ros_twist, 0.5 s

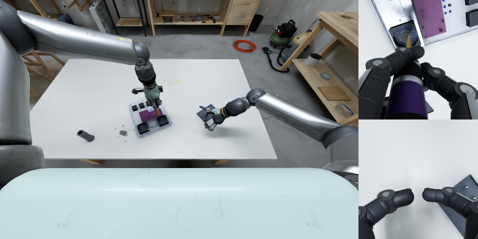R 474 -159 91, 7 53 -85, 99 6 12, 9, tips 0 -14 129, 23 102 129, 0 12 130, -23 102 129. L 549 130 195, 6 -3 -100, 100 4 6, 24, tips 0 9 144, 23 -2 147, 0 -33 146, -23 10 140. Base. Head 0 60. Camera 122 -1 748, 50 0 -87, 0 -100 0

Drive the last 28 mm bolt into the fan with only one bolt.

right_twist: {linear: {x: 0.028, y: -0.048, z: -0.003}, angular: {x: -0.43, y: -0.40, z: 1.20}}
right_gripper: {position: 0.009}
right_thumb: {thumb_x: 0.000, thumb_y: 0.000, thumb_z: 0.000}
right_index: {index_x: 0.000, index_y: 0.000, index_z: 0.000}
right_middle: {middle_x: 0.000, middle_y: 0.000, middle_z: 0.000}
right_ring: {ring_x: 0.000, ring_y: 0.000, ring_z: 0.000}
left_twist: {linear: {x: 0.008, y: 0.049, z: -0.018}, angular: {x: 0.00, y: 0.00, z: -0.06}}
left_gripper: {position: 0.009}
left_thumb: {thumb_x: 0.000, thumb_y: 0.000, thumb_z: 0.000}
left_index: {index_x: 0.000, index_y: 0.003, index_z: -0.002}
left_middle: {middle_x: 0.000, middle_y: 0.000, middle_z: 0.000}
left_ring: {ring_x: 0.000, ring_y: 0.000, ring_z: 0.000}
cmd_vel: {linear: {x: 0.000, y: 0.000}, angular: {z: 0.000}}
head: {pan: 0.00, tilt: 0.00}
